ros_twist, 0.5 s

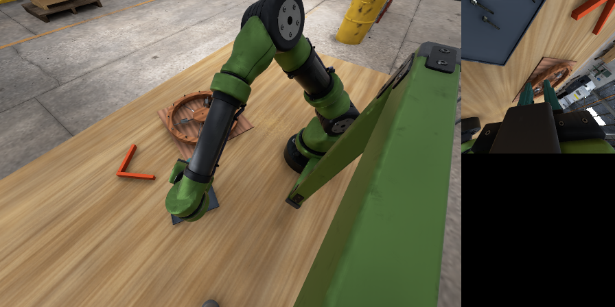R 258 318 100, 56 -46 -69, 82 40 40, 24. Camera 23 444 534, 34 -44 -83, -79 -61 0

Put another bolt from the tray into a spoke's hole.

twist: {linear: {x: -0.055, y: 0.088, z: -0.025}, angular: {x: -0.39, y: 0.24, z: 0.55}}
gripper: {position: 0.024}
